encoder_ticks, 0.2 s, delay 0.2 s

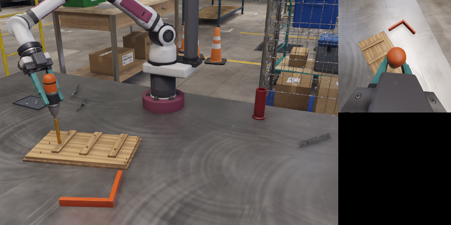R joints 33 45 73 12 89 -144, 466 -129 937, 21 57 -80, 94 -34 0, 35. Camera 1176 582 1318, -82 -39 -41, -42 91 -1
2420,2565,2883,2180,3059,415,35

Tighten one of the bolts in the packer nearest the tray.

2422,2568,2886,2183,3054,411,0
